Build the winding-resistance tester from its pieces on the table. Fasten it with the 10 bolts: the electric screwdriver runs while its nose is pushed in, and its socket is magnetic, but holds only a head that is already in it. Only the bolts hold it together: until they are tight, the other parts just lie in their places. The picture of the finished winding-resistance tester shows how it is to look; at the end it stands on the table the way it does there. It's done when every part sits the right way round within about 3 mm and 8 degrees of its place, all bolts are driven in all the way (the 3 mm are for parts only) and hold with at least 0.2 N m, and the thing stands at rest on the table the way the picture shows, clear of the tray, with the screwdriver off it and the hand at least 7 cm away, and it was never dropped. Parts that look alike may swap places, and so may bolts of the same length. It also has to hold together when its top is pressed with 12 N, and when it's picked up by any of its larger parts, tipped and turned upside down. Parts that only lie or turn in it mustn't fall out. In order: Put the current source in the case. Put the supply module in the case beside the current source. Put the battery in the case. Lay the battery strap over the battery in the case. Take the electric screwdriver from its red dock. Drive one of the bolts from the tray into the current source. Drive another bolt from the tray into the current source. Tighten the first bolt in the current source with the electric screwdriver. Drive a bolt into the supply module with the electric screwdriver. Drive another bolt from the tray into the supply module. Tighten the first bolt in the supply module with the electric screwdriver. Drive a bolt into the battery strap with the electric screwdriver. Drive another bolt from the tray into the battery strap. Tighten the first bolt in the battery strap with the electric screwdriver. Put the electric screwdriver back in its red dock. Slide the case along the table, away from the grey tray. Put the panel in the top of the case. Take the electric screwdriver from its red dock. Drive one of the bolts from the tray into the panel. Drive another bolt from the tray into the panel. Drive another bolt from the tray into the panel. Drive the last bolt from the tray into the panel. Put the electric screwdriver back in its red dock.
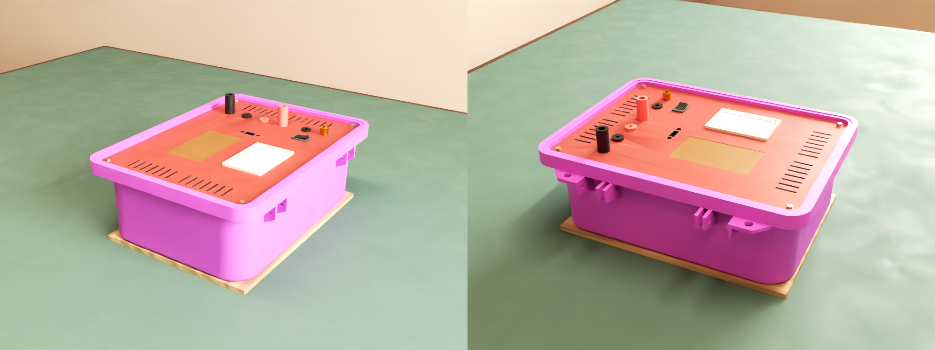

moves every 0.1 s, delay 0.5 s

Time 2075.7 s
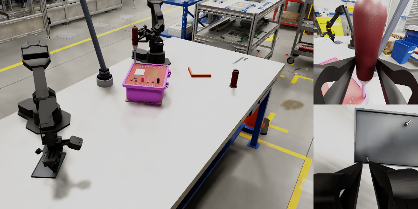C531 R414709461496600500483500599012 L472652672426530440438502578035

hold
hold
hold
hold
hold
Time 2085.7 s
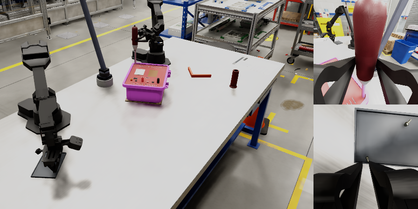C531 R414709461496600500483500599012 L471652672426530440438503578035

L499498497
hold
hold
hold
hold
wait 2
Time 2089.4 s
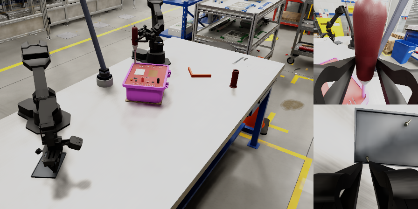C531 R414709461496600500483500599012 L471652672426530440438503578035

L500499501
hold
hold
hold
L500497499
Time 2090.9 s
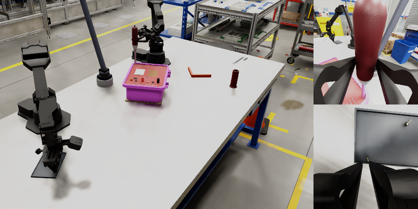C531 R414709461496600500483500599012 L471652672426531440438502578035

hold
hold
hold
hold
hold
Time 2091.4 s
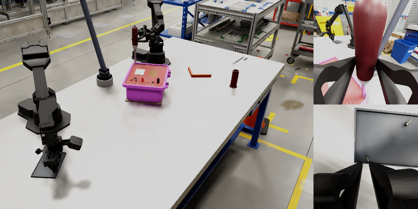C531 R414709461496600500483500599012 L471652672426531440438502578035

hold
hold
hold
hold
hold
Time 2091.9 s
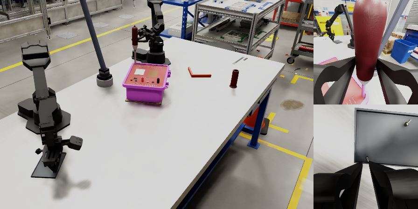C531 R414709461496600500483500599012 L471652672426531440438502578035

hold
hold
hold
hold
hold
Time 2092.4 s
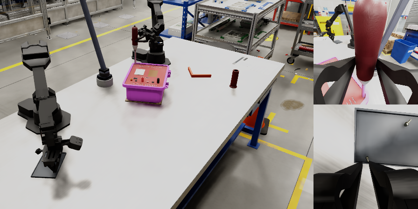C531 R414709461496600500483500599012 L471652672426531440438502578035

hold
hold
hold
hold
hold
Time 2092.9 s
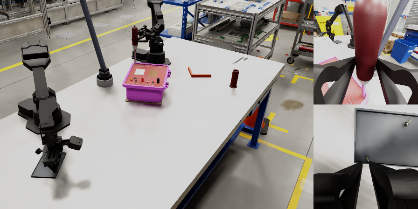C531 R414709461496600500483500599012 L471652672426531440438502578035

hold
hold
hold
hold
hold
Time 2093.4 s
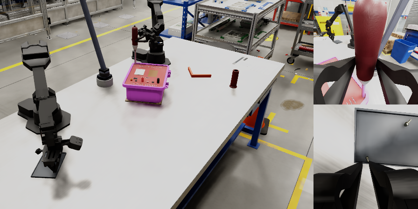C531 R414709461496600500483500599012 L471652672426531440438502578035

hold
hold
hold
hold
hold
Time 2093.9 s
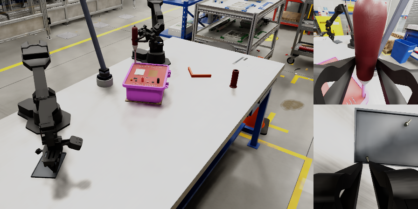C531 R414709461496600500483500599012 L471652672426531440438502578035

hold
hold
hold
hold
hold
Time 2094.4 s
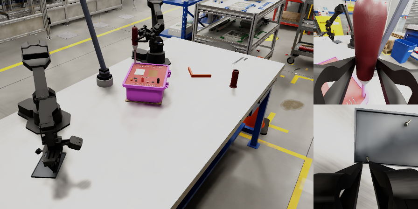C531 R414709461496600500483500599012 L471652672426531440438502578035

hold
hold
hold
hold
hold
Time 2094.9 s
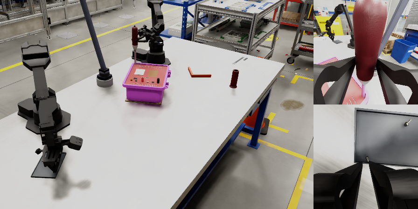C531 R414709461496600500483500599012 L471652672426531440438502578035

hold
hold
hold
hold
hold
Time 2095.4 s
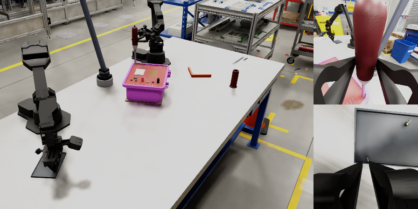C531 R414709461496600500483500599012 L471652672426531440438502578035

hold
hold
hold
hold
hold
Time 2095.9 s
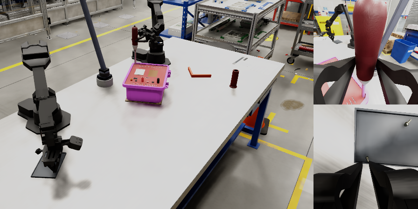C531 R414709461496600500483500599012 L471652672426531440438502578035

hold
hold
hold
hold
hold
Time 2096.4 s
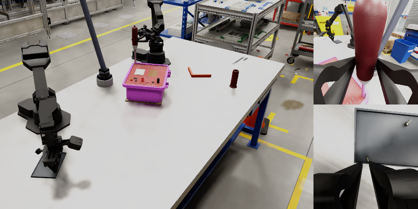C531 R414709461496600500483500599012 L471652672426532440438502578035

hold
hold
hold
hold
hold
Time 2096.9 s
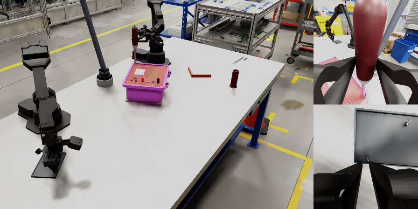C531 R414709461496600500483500599012 L471652672426532441438502578035

hold
hold
hold
hold
hold
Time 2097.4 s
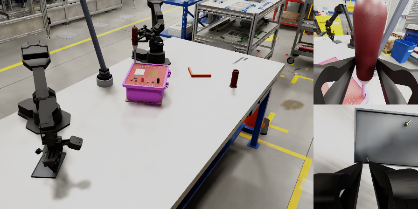C531 R414709461496600500483500599012 L471652672426532441438502578035

hold
hold
L500490497
L500491497
hold
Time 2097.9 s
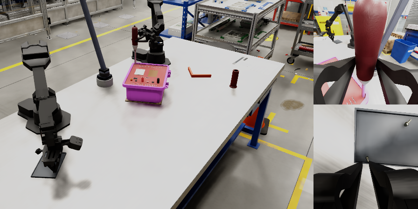C531 R414709461496600500483500599012 L471652672426532441438502578035

hold
hold
hold
hold
hold
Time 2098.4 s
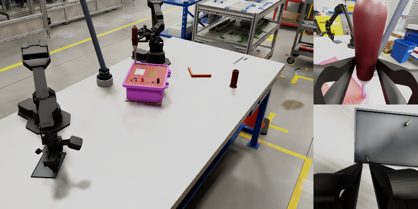C531 R414709461496600500483500599012 L471652672426532441438502578035

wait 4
L500493499
L500495500
L500496501
hold
L500496500
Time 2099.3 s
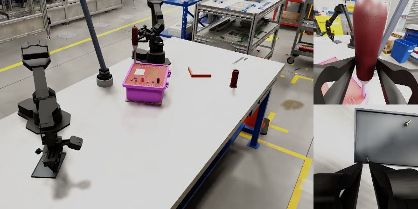C531 R414709461496600500483500599012 L471652672426531441438502578035

hold
hold
hold
hold
hold
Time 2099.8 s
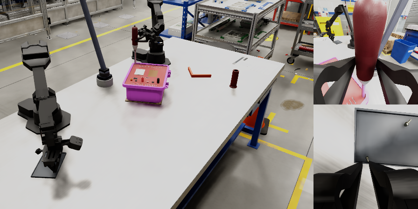C531 R414709461496600500483500599012 L471652672426531440438503578035

hold
L499497500
L499497501
hold
hold
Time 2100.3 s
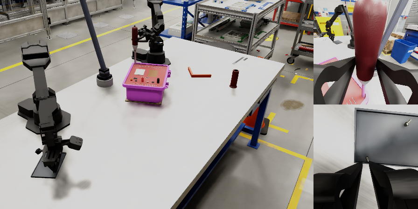C531 R414709461496600500483500599012 L471652672426531440438503578035

hold
hold
hold
hold
hold
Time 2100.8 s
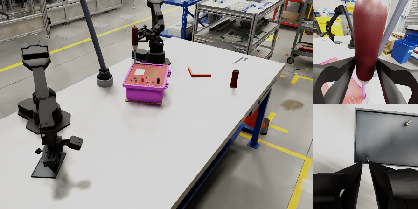C531 R414709461496600500483500599012 L471652672426531440438503578035

hold
hold
L500497501
L501498501
hold
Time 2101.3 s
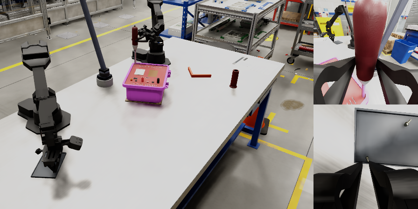C531 R414709461496600500483500599012 L471652672426531440438503578035

hold
hold
hold
hold
hold
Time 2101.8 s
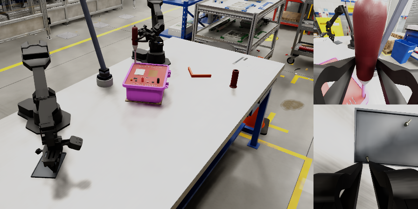C531 R414709461496600500483500599012 L471652672426530440438503578035

hold
hold
hold
L501498501
L502498502
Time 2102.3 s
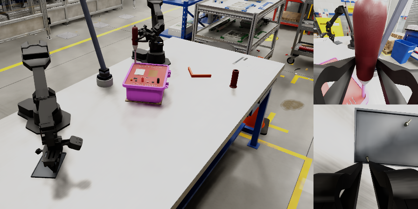C531 R414709461496600500483500599012 L471652673426530440438503578035

hold
hold
hold
hold
hold
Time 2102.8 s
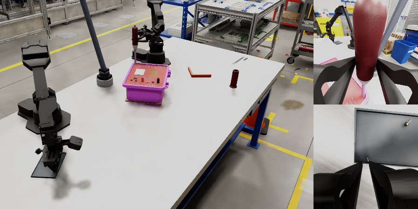C531 R414709461496600500483500599012 L471652673426530440438503578035

hold
hold
hold
L501498500
L499499499
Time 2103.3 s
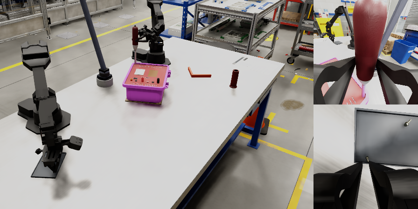C531 R414709461496600500483500599012 L472652673426530440438503578035

hold
L498499499
L498499499
hold
hold
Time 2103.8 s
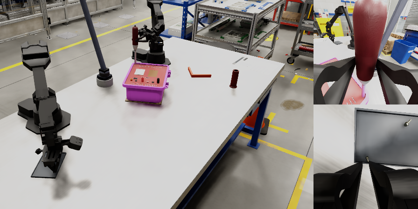C531 R414709461496600500483500599012 L472652673426530440438503578035

hold
hold
hold
hold
hold
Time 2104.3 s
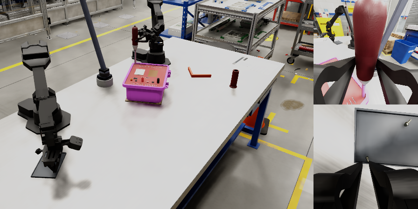C531 R414709461496600500483500599012 L471652673426530440438503578035

hold
hold
hold
hold
hold
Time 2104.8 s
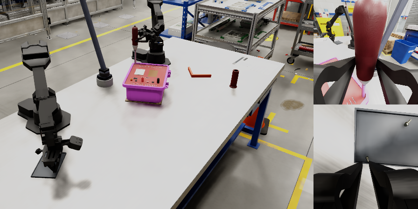C531 R414709461496600500483500599012 L471653672426530440438503578035

hold
hold
hold
hold
hold
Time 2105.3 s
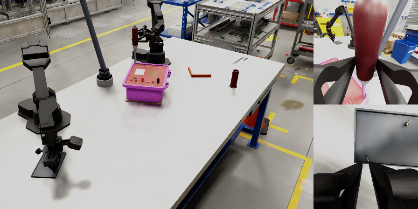C531 R414709461496600500483500599012 L471653672426530440438503578035

L499498499
hold
L499497499
hold
L500496500
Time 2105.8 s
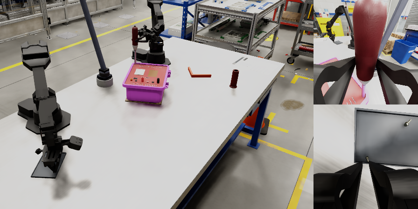C531 R414709461496600500483500599012 L471653672426530440438503578035

hold
L500497501
hold
L499498501
hold
